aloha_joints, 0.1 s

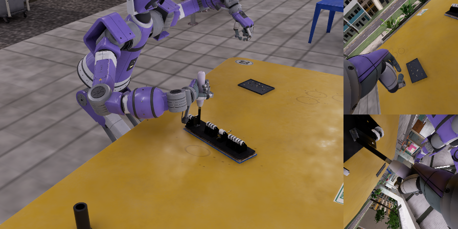R joints 79 55 -42 90 -33 66 12, 557 -136 164, 64 77 -9, -77 64 -3, 0, tips 35 64 102, 20 38 67, 5 37 67, -10 36 60. L joints 100 89 -44 125 85 -74 28, 453 327 202, 0 0 -100, -98 17 0, 1, tips 18 -35 107, 18 -59 108, 7 -43 74, -10 -40 66. Torso joints 291. Base. Camera 1276 -1522 905, -49 73 -48, 84 54 -3
[1.743, 1.560, -0.768, 2.187, 1.491, -1.293, 0.482, 0.01, 0.018, -0.035, 0.107, 0.018, -0.059, 0.108, 0.007, -0.043, 0.074, -0.010, -0.040, 0.066, 1.380, 0.966, -0.730, 1.578, -0.574, 1.144, 0.208, 0.00, 0.035, 0.064, 0.102, 0.020, 0.038, 0.067, 0.005, 0.037, 0.067, -0.010, 0.036, 0.060, 0.291, 0.000, 0.000, 0.000]

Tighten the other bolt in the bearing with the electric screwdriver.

[1.743, 1.560, -0.768, 2.187, 1.490, -1.293, 0.482, 0.01, 0.018, -0.035, 0.107, 0.018, -0.059, 0.108, 0.007, -0.043, 0.074, -0.010, -0.040, 0.066, 1.369, 0.966, -0.728, 1.590, -0.576, 1.135, 0.193, 0.00, 0.034, 0.065, 0.101, 0.020, 0.047, 0.058, 0.005, 0.047, 0.059, -0.011, 0.045, 0.053, 0.291, 0.000, 0.000, 0.000]
